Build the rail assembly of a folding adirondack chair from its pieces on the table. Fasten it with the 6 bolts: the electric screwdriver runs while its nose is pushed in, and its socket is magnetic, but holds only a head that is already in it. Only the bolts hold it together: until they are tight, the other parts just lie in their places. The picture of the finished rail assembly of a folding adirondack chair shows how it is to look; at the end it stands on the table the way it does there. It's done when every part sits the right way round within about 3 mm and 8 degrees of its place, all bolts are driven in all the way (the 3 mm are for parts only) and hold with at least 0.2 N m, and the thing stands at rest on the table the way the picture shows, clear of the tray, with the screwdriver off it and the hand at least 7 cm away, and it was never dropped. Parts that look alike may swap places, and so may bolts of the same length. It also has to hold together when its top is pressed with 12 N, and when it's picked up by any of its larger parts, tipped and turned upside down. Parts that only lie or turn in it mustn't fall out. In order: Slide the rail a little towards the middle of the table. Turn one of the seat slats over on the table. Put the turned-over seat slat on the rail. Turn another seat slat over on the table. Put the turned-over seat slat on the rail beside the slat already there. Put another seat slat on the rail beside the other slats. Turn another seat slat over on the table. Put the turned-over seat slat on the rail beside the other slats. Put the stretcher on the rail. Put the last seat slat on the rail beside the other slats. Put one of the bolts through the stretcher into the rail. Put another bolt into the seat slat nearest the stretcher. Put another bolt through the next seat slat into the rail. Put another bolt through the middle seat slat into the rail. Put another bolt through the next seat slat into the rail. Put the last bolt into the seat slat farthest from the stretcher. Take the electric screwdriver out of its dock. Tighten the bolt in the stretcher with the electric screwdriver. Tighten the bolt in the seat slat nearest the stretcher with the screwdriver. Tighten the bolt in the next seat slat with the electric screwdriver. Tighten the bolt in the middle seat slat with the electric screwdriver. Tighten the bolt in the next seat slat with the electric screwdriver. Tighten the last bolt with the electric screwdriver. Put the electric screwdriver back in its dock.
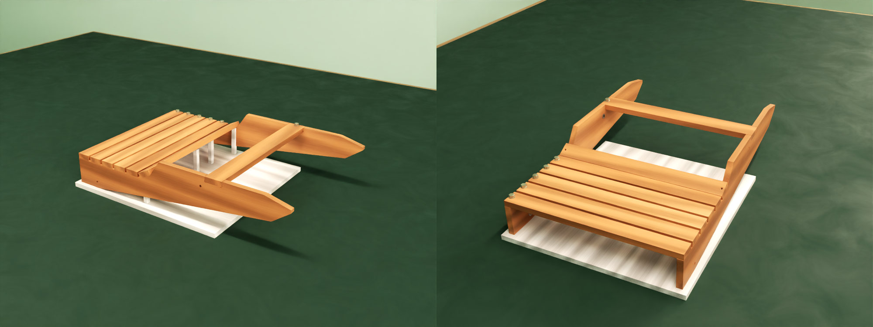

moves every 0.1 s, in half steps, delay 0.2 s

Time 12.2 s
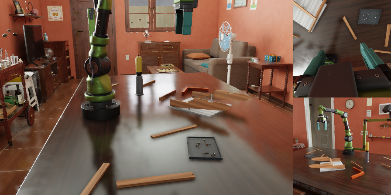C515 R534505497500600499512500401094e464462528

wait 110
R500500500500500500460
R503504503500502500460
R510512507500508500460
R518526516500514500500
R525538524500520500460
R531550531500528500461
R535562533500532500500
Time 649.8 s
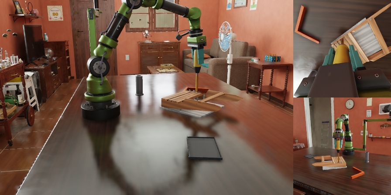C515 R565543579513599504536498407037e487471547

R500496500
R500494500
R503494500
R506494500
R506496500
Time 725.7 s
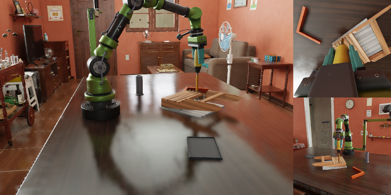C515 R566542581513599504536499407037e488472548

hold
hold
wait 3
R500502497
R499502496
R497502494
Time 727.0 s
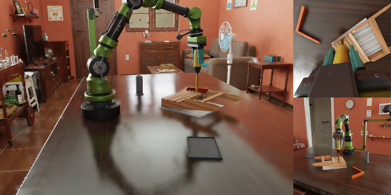C515 R565542579513599504536499407037e487471548

hold
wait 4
R499502499
hold
R497502497
hold
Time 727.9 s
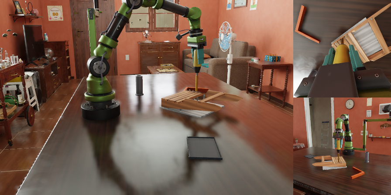C515 R565542579513599504536499407037e486471547

hold
R499502499
hold
hold
hold
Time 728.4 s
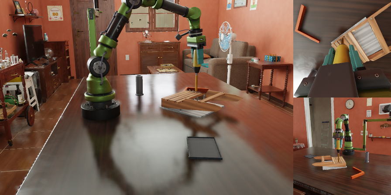C515 R564542579513599504536499407037e486471547

hold
hold
R503502500
R504502502
R506502503
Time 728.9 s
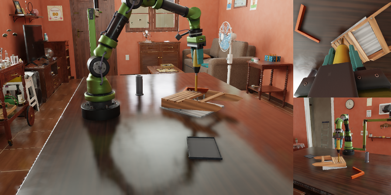C515 R564543579512599504536499407037e486471547

hold
R503502503
hold
hold
hold
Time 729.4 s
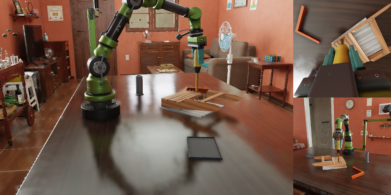C515 R565543580513599504536499407037e487471548

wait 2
R500500500
hold
R501498501
R503496503
R504496504
hold
R501498501
R500500500
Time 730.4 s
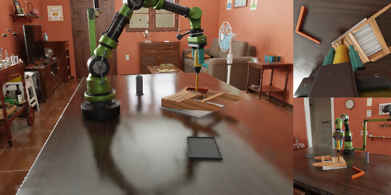C515 R566543580512599503536499407037e488472548

hold
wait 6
R500500500
R499500499
R497500497
R496500496
